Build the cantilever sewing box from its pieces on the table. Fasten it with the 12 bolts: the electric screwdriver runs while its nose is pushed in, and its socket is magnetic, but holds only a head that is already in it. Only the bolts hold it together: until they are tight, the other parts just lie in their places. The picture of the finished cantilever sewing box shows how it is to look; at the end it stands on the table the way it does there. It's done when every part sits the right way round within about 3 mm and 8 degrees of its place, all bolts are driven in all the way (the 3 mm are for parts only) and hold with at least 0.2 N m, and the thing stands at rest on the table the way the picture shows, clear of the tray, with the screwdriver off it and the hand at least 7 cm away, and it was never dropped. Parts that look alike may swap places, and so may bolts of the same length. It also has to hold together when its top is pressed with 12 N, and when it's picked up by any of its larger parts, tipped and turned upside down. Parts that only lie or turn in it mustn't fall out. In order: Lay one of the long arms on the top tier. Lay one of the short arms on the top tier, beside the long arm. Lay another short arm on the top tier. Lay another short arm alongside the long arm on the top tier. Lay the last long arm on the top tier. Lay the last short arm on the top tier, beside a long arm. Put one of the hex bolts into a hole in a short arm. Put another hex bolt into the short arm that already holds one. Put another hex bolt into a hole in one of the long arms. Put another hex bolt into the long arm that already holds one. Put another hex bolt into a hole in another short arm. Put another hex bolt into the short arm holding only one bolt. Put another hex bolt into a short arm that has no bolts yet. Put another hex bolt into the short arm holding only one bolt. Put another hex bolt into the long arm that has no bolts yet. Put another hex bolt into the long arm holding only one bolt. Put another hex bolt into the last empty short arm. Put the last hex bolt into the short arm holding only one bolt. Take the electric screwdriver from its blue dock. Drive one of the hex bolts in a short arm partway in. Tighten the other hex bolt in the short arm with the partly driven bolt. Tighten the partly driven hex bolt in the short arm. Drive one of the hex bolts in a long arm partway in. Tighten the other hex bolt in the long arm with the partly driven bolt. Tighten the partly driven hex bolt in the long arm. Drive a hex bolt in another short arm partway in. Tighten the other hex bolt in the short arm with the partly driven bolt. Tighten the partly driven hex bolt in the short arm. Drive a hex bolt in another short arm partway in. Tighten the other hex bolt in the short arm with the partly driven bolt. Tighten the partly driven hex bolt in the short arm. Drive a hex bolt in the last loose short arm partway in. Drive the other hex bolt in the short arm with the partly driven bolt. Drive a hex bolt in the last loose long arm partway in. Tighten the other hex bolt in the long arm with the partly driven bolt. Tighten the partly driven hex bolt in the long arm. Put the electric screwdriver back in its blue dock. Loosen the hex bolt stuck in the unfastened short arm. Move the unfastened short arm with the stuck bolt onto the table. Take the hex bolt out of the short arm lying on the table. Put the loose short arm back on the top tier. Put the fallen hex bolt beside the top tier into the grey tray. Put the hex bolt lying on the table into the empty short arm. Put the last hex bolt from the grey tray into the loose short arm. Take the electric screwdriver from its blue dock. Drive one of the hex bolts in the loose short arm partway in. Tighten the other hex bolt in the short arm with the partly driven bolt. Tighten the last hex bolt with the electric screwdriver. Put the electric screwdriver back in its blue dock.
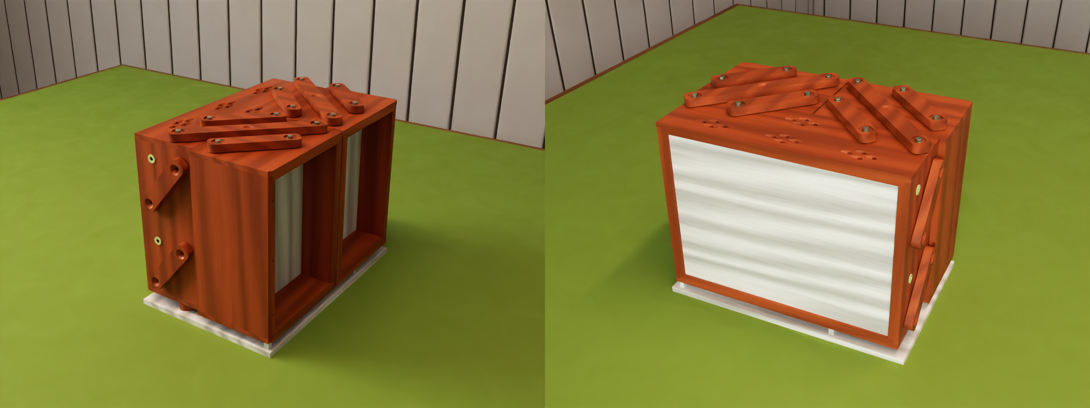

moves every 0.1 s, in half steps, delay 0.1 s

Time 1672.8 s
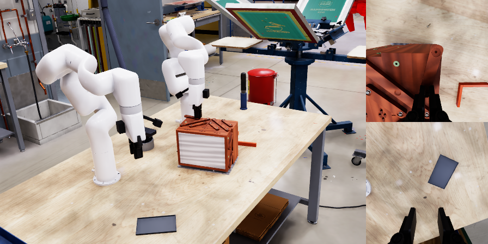C523 R446658557500600499544499410034e369591631 L505673677498600499537501593006e476589777

hold
hold
hold
hold
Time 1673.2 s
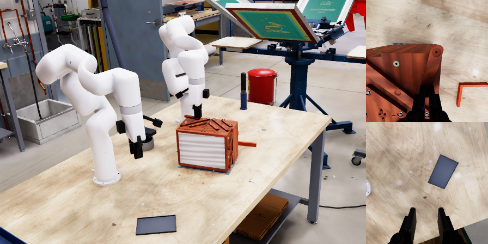C523 R446658557500600499544499410034e369591631 L505673677498600499537501593006e476589777

hold
hold
hold
hold
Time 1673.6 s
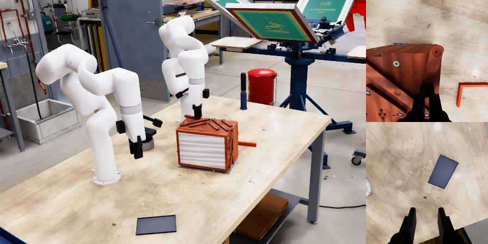C523 R446658557500600499544499410034e369591631 L505673677498600499537501593006e476589777

hold
hold
hold
hold
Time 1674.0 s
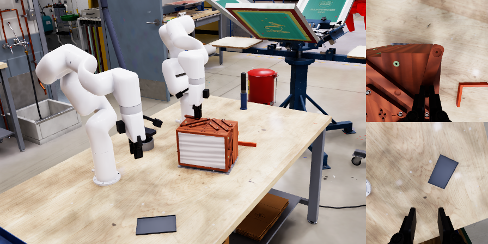C523 R446658557500600499544499410034e369591631 L505673677498600499537501593006e476589777

hold
hold
hold
hold
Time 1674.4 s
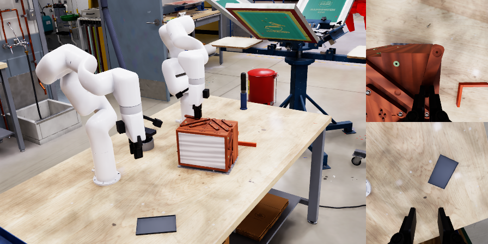C523 R446658557500600499544499410034e369591631 L505673677498600499537501593006e476589777

hold
hold
hold
hold
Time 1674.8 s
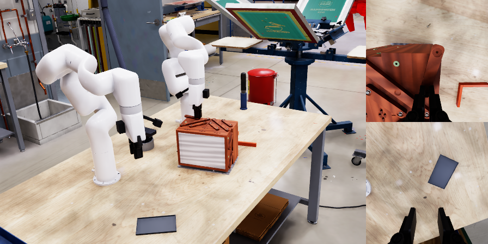C523 R446658557500600499544499410034e369591631 L505673677498600499537501593006e476589777

hold
hold
hold
hold
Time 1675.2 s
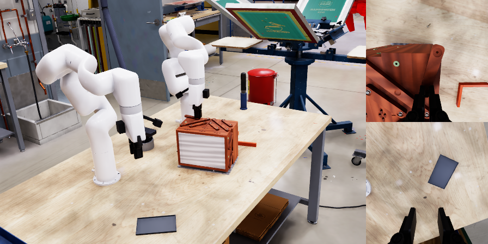C523 R446658557500600499544499410034e369591631 L505673677499600499537501593006e476589777

hold
L500498498500498500500
L500498498500488500500
L500498498500476500500
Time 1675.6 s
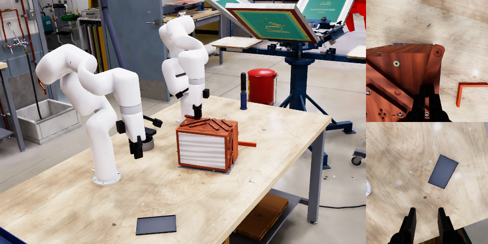C523 R446658557500600499544499410034e369591631 L505673677498600499536501593006e476589777

L500498498498468500500
L500498498498466500500
L500498498500464500500
L500498498500468500500
